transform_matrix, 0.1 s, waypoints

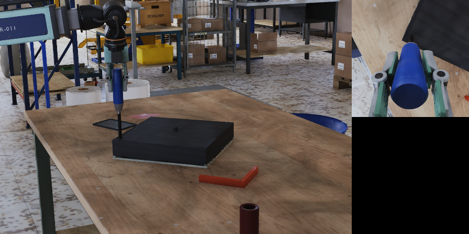R 527 -84 232, 5 18 -98, 96 -29 0, 32. Base. Camera -14 -1791 583, 38 89 -25, 92 -40 -2
matrix: 0.281 0.958 0.050 0.527 0.942 -0.285 0.177 -0.084 0.184 -0.003 -0.983 0.232; gripper: 0.032
base: 0.000 0.000 0.000

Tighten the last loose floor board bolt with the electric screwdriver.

matrix: 0.277 0.959 0.050 0.528 0.945 -0.282 0.166 -0.084 0.173 0.001 -0.985 0.229; gripper: 0.000
base: 0.000 0.001 0.000
